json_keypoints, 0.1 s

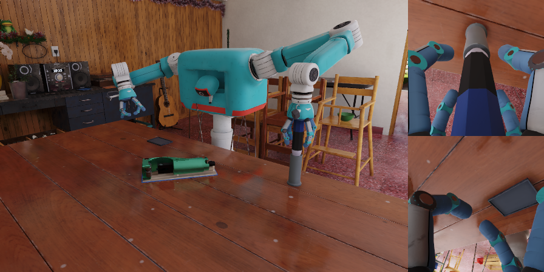R 413 -208 919, -1 29 -96, -100 -1 0, 16, tips 0 -15 111, 92 0 112, 0 15 111, -97 0 108. L 287 543 918, 0 0 -100, 86 -51 0, 65, tips 0 40 123, 39 0 123, 0 -39 123, -40 0 123. Base. Camera 1146 902 1216, -71 -64 -30, -67 75 -2
{"right": {"points": [413.5, -243.3, 1033.7, 430.5, -208.2, 918.8, 394.5, -208.7, 918.9], "thumb": [0.0, -14.9, 110.9], "index": [92.1, 0.0, 112.1], "middle": [0.0, 14.5, 111.1], "ring": [-96.6, 0.0, 108.0]}, "left": {"points": [287.0, 543.3, 1038.0, 323.5, 521.3, 918.0, 250.2, 564.8, 918.0], "thumb": [0.0, 39.6, 122.8], "index": [39.1, 0.0, 123.1], "middle": [0.0, -39.1, 123.0], "ring": [-39.7, 0.0, 123.4]}, "base": [0.0, 0.0, 0.000]}

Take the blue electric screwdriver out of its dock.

{"right": {"points": [413.5, -243.4, 1033.7, 430.4, -208.3, 918.8, 394.4, -208.7, 919.0], "thumb": [0.0, -14.1, 110.9], "index": [96.1, 0.0, 108.2], "middle": [0.0, 13.9, 111.0], "ring": [-96.6, 0.0, 108.1]}, "left": {"points": [287.0, 543.4, 1038.0, 322.3, 522.3, 918.0, 251.7, 564.2, 918.0], "thumb": [0.0, 37.2, 122.8], "index": [36.1, 0.0, 123.1], "middle": [0.0, -36.1, 123.0], "ring": [-36.7, 0.0, 123.4]}}
